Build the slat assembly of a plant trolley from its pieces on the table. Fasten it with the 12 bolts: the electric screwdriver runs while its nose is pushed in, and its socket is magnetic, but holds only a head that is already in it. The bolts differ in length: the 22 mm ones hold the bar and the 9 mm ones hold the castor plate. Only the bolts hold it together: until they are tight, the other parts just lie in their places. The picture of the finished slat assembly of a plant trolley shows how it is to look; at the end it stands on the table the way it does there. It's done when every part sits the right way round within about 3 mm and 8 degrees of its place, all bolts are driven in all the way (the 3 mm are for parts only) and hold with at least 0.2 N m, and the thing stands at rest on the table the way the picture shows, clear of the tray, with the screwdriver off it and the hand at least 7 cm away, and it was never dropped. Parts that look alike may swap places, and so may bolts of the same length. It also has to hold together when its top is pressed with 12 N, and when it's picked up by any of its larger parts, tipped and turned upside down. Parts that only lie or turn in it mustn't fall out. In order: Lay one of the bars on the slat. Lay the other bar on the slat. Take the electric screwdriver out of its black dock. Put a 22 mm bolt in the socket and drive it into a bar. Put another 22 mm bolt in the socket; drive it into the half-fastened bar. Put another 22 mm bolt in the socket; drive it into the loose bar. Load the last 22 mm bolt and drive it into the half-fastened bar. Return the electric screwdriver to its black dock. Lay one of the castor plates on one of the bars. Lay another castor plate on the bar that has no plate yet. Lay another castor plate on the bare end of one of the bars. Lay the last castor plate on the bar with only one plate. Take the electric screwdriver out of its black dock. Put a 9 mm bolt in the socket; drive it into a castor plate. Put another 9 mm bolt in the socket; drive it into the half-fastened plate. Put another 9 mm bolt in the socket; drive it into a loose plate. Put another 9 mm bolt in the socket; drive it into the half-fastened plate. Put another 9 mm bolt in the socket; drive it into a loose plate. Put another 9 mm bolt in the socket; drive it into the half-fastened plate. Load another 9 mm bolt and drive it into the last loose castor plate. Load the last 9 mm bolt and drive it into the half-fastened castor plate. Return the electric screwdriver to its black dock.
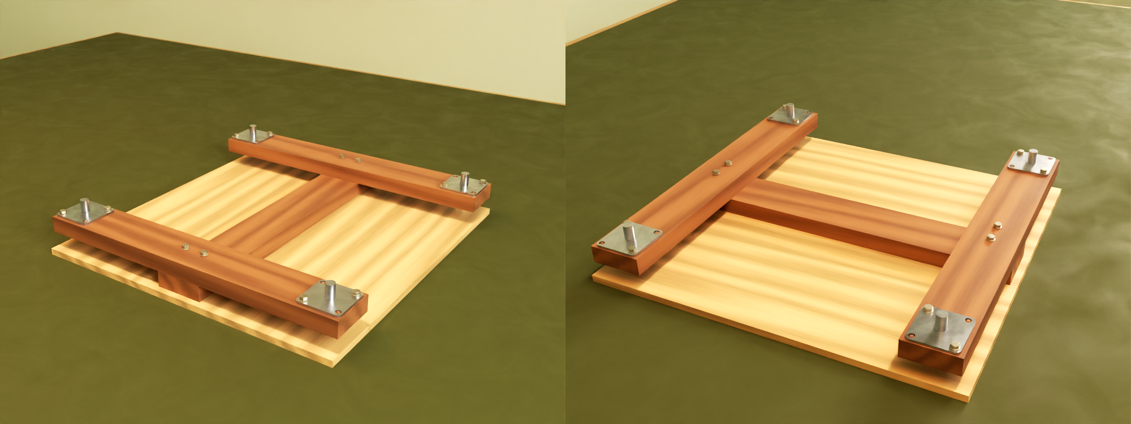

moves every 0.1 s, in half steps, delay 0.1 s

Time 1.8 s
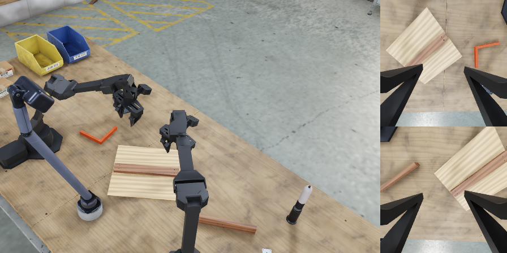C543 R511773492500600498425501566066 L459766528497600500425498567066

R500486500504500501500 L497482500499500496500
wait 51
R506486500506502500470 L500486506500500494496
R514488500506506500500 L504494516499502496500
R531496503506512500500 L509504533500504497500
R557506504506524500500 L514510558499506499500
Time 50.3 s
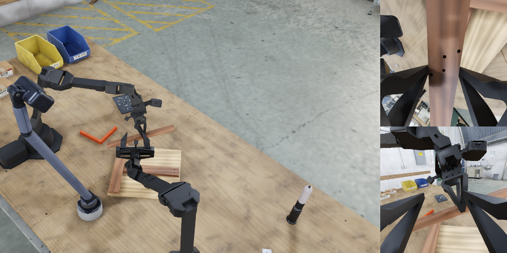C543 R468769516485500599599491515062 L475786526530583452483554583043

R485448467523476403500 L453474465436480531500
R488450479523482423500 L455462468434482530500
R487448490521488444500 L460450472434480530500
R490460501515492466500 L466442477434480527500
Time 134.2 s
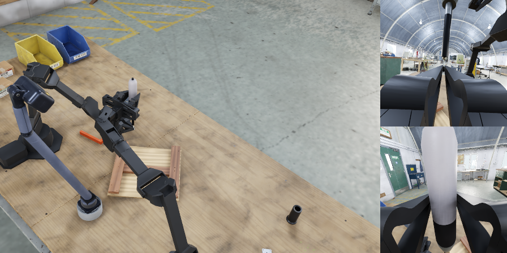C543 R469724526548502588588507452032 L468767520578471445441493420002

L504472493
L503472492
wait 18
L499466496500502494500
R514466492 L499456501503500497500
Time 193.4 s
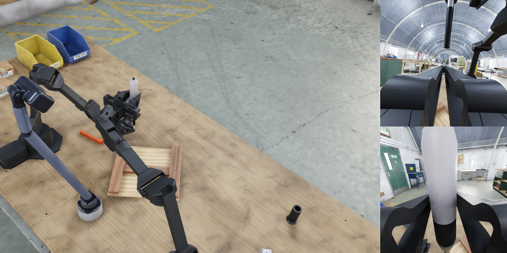C543 R470725527548502588587506452032 L468770522578466447442493419002

R519454485 L494442497
R517456486 L494442497
R516460488508502503500 L494446497499502487500
R516460488 L496452496
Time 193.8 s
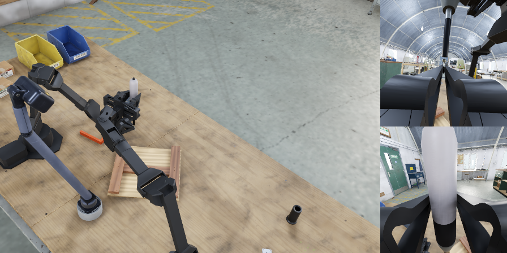C543 R470725527548503588587507452032 L468767522577464447441492419002

hold
R514460489 L496458496
L499466496497500491500
L500470494
L503470494
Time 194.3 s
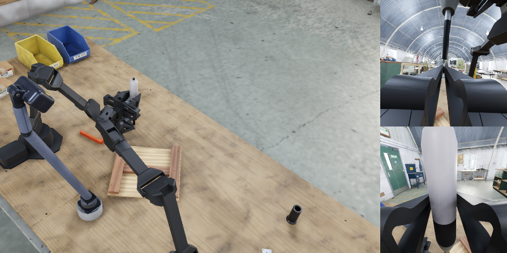C543 R470725527548503588587507452032 L468767521577464447441493419002

hold
L503472494
L503472494
L503472494500500492500
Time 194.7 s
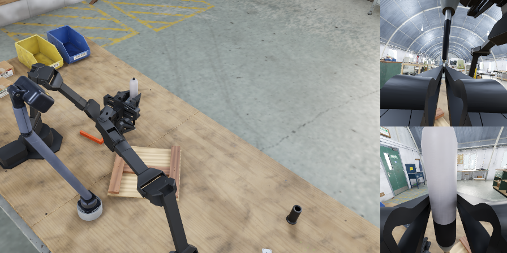C543 R470725527548502588587507452032 L468767521577464447441492419002

L503472494
L504474496
hold
hold
hold
L501474496
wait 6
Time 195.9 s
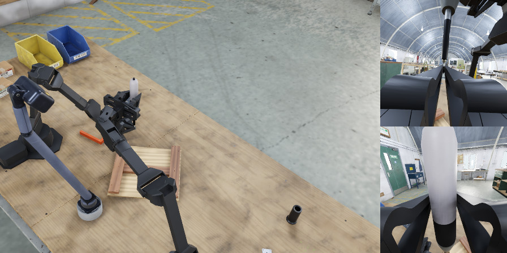C543 R470725527548502587587507451032 L469766521577464447441493419002

hold
hold
hold
L501474496
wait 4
R513462490 L497470500500500494500
L494466506504500499500
R514464492 L491462505510500504500
R514466492 L490456507515500510500
R513468493506500503500 L490452507520500515500
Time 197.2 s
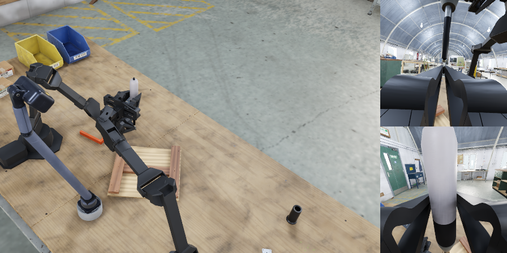C543 R470725527549502587587506451032 L469767521578469446441493419002

L490452504522500517500
R516466490507500504500 L490450504524500516500
R520462489507500504500 L493450504524502513500
R520462489507496504500 L497454503520506506500
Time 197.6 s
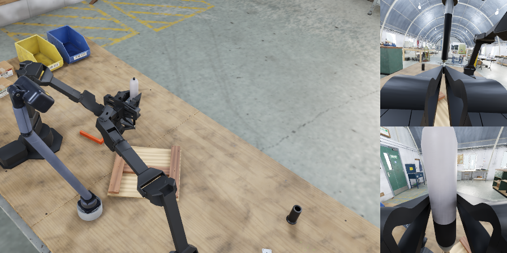C543 R470725527548502588587506452032 L468767522581489443442493419002

R520462489508490506500 L500460503516510502500
R519460490508484506500 L501460501509516495500
R516460490508480506500 L501458501504520493500
R514460489508478506500 L500460500502524490500
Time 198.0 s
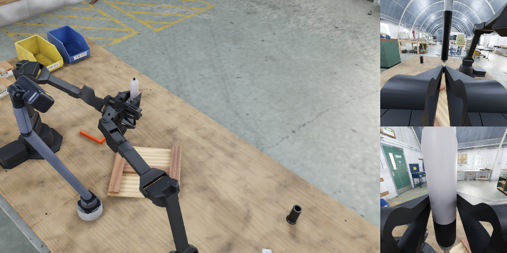C543 R470725527541502591591507459032 L468767522577500437437495423002

R514464492507476504500 L501464499499526490500
R514464492507476504500 L501466499499526490500
R513464490507476504500 L501468499499526490500
R513464490507478504500 L501468499499526490500
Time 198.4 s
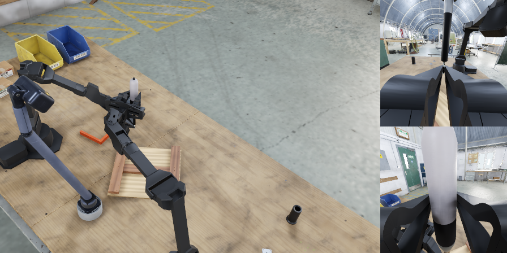C543 R469725528528502596596507471032 L468766522568500427427496432002

R513464490507478504500 L501468499500526492500
R513464490507476504500 L500468500500524492500
R514464489507476507500 L500468500500524492500
R513464488508476506500 L500468500499526490500
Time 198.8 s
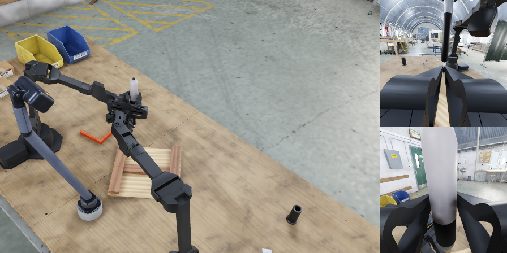C543 R468725528515502599599507485032 L468766522557500418418496443001

R513464488507476504500 L501468501499526490500
R512464489507476502500 L501468501499526490500
R512464489507478502500 L501468501497524491500
R513464488507482502500 L501468501499520493500
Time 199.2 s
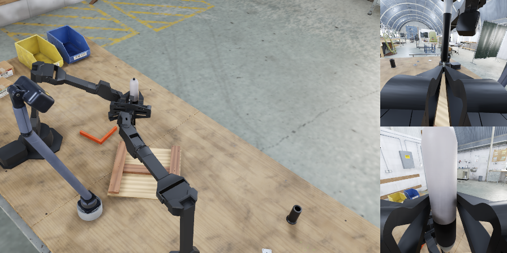C543 R467725528503502600600507497032 L467766522547500412412497453001

R513466488507486502500 L501470501499514493500
hold
L500470503497504491500
hold
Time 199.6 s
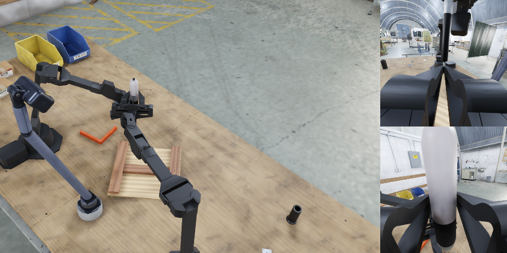C543 R467725528495501600600507505032 L467766522540500408408497460002

L503468503497502491500
L503468503
hold
hold
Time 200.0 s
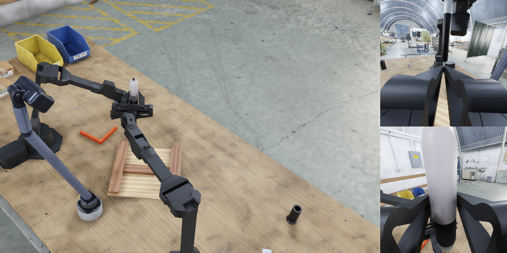C543 R467725528495501600600507505032 L467766522539500408408497461002

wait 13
R517466489506498503500 L501468504499502493500
R517468489507496502500 L501468504499504493500
R514466489507490502500 L503468503499510493500
R514466489507484502500 L503468503497516491500
R512466489507480502500 L501468504497522491500
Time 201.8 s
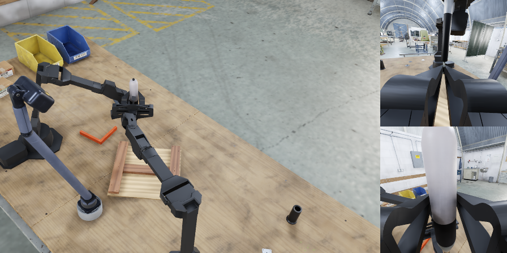C543 R466725528491501600599507509032 L467766522536501407407497464002

R510464487507478502500 L500470503497524491500
R512464486507480502500 L500472503497522491500
R512464486507484502500 L500472503497516491500
L500472503
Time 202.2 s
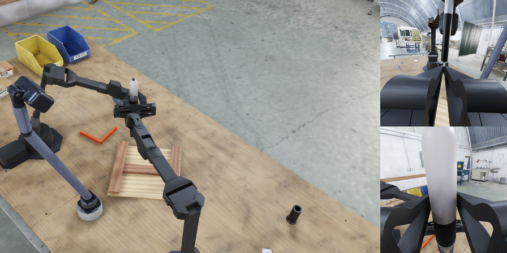C543 R466725528480501598598506520032 L467766522525500403403497475001

L500472503499504493500
hold
hold
hold
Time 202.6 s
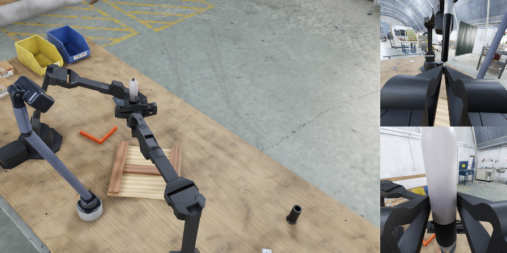C543 R465725527476501597597507524032 L467767521521500402402497479002

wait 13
L500472503499500493514
L500472503499500493506
hold
R509460489508500503500 L501478504
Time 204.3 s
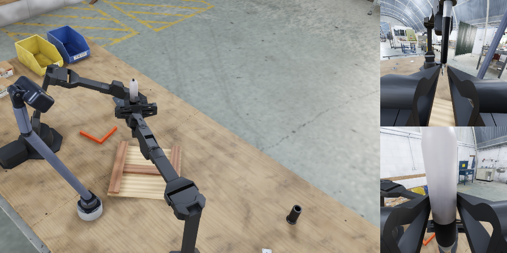C543 R466725528476501597597506524032 L467766521521500402402497479015

R506458489 L501482504499498496500
R506454489 L500486503
R507450487510500504500 L500492503500498497500
R507448487 L500498503
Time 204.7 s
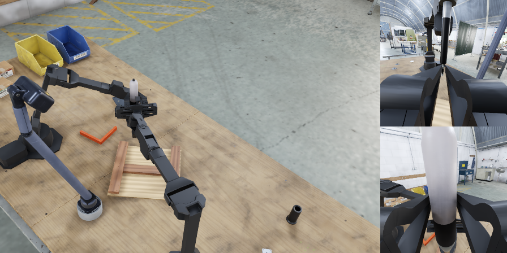C543 R466725528476502597597506524032 L467766521521500402402497479006

R507446487 L499504504
L499508504
L500510503
L501506504
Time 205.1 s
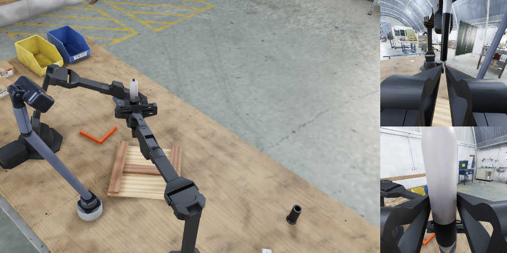C543 R466725528476501597597507524032 L467768521521500402402497479006

L501502504
hold
hold
hold
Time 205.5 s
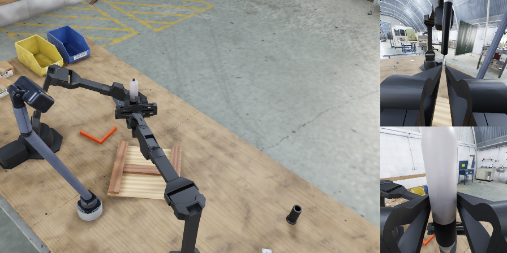C543 R466725528476501597597507524032 L467770522521500402402497479005

hold
hold
hold
hold
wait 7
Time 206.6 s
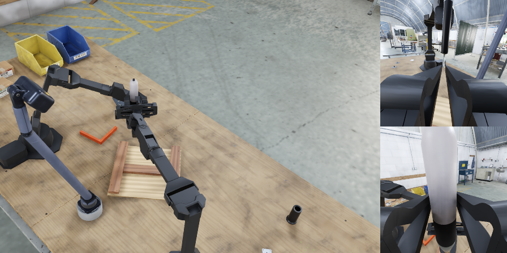C543 R466725528476501597597507524032 L468770522521500402402497479005

hold
hold
hold
hold
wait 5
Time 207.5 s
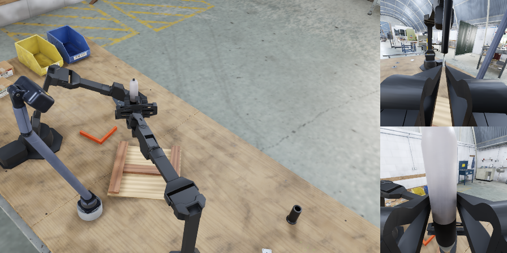C543 R466725528476501597597507524032 L468770522521500402402497479005

hold
hold
hold
hold
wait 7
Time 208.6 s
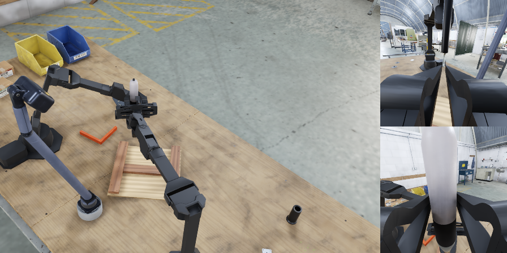C543 R466725528476501597597507524032 L467770522521500402402497479005

hold
hold
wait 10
L499490504500500497508
L498490507
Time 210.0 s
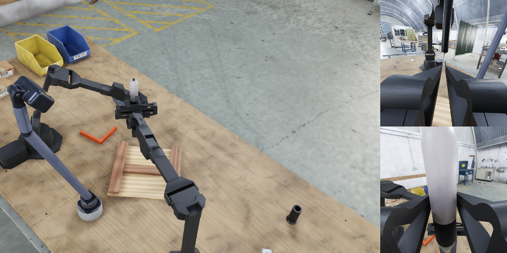C543 R466725528476501597597507524032 L467770522521500402402497479005

R506452486 L498488510
R507454487 L500484523500498494500
R510454487 L499482537
L496484554500498492500
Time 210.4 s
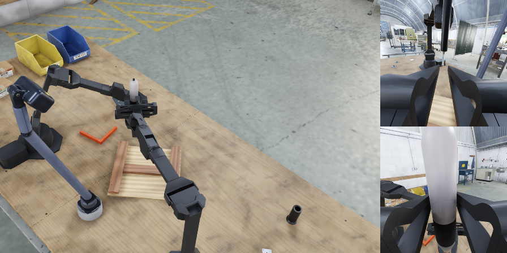C543 R466725528476501597597507524032 L467770522521501402402497479013

R510456487 L490490571503498492506
R516456488 L491504583512500483500
R523456486508502503500 L494520592522500474500
R536466488506506503500 L501542599539502460500
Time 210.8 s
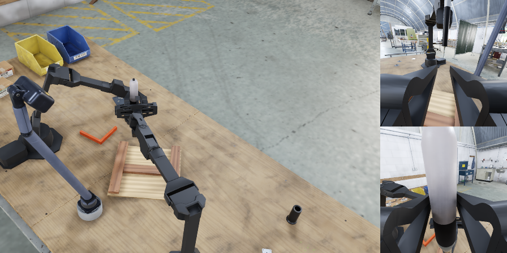C543 R466725528476501597597507524032 L466771531521502402402499479019

R547478491504510504500 L505560603555504447500
R562492496503518503500 L505576609569510436500
R576506499503524503500 L503586616578516431500
R588518502501528501500 L502588623582522429500
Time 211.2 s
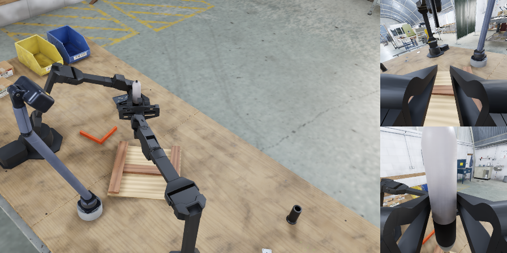C543 R471730529481504598598507518032 L466784549522525406407534487019

R596526502501530499500 L500582630583528434500
R606526498504532499500 L496574634582534441500
R615526492507534499500 L490568637580540445500
R618524484510532499500 L483562638577544451500
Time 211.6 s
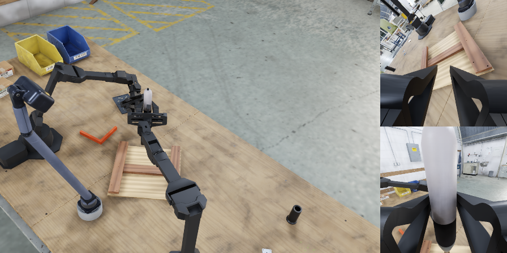C543 R484742532498509600600507502032 L465799568522557421426563525019

R618522481511532497500 L479556642576546458500
R618522475514530497500 L475548649573550463500
R617526471517528497500 L470542656573554469500
R608526465521524496500 L466534661570556474500
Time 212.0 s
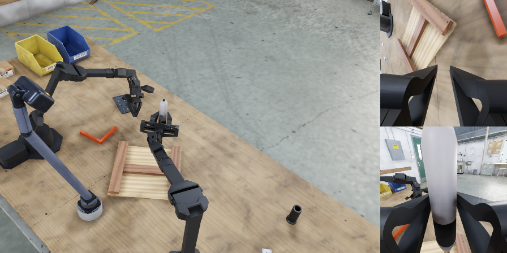C543 R501754530515509599599507485032 L460811589518580443454558567019

R598524461523520495500 L463528663567558480500
R578528463520514495500 L460520663565560484500
R556538469 L457512663564560491500
R527538476513504496500 L455502655559560495500
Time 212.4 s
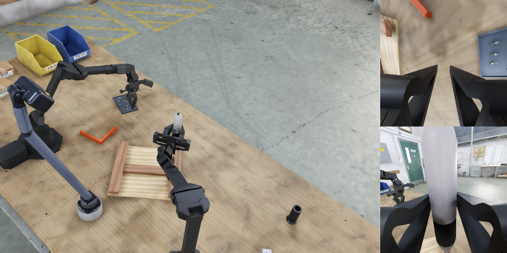C543 R514765526525504597597507475032 L455817611513593466484536592019

R505536485510500496500 L455496646554556501500
R492528491 L459504622545548504500
R487516493 L464516596535538505500
R486504494 L478524563524524505500
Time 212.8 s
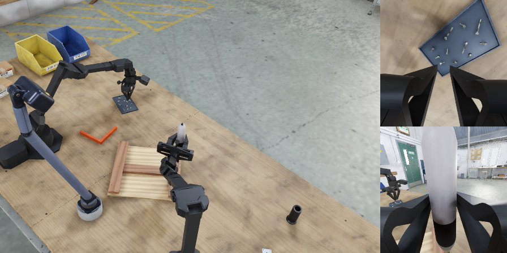C543 R518775523526501596596507474032 L446821635504600492518507598019

R489498494 L488526537514514503500
R492490497 L495524518
L498516510
L498506507
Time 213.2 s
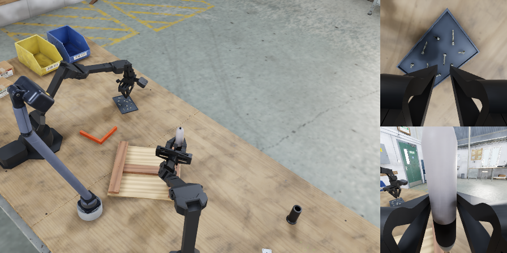C543 R517778522526501597596506474032 L444826640501600499526500596019

R494480500
hold
hold
hold
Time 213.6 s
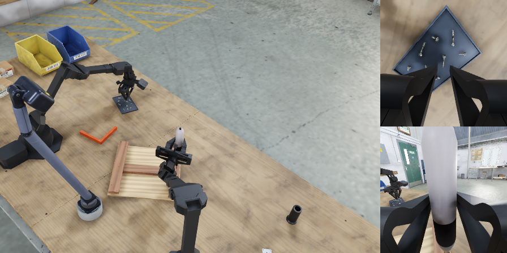C543 R517779522526501597596506474032 L444828640501600499527500596019

hold
hold
hold
hold
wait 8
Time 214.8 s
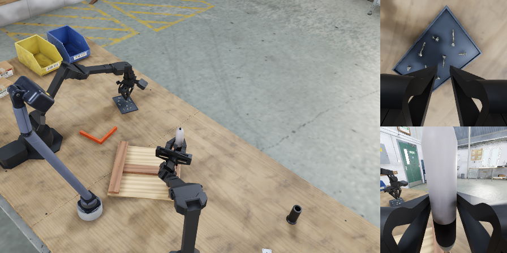C543 R517779522526501597596506474032 L444828640501600499527500596019

L500490506503500497500
hold
hold
hold
